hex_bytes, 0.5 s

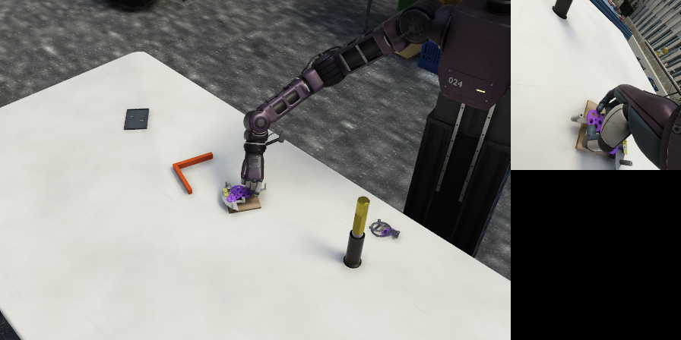R 8 1133 1188, -6 100 4, -3 4 -100, 15, tips 14 20 90, 14 58 91, 5 37 56, -8 35 50, -18 34 45. Base. Camera 1164, 0 66 75, 100 -1 0

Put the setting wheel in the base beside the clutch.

8047F6827800800800CFA7F97D780A7FE82C80C8008008218017FF8148057FA815800800800
